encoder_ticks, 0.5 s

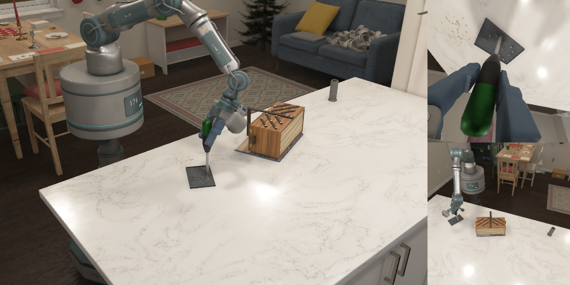R joints 11 62 77 -30 61 139, 594 -217 912, -33 -38 -86, 76 -65 -1, 36. Torso joints 305. Base. Camera 1124 -1556 1674, -31 83 -47, 94 35 -1
2170,2755,2921,1708,2741,3628,36,305,0,0,2048

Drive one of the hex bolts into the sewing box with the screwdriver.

2160,2716,3016,1619,2639,3572,0,305,0,0,2048
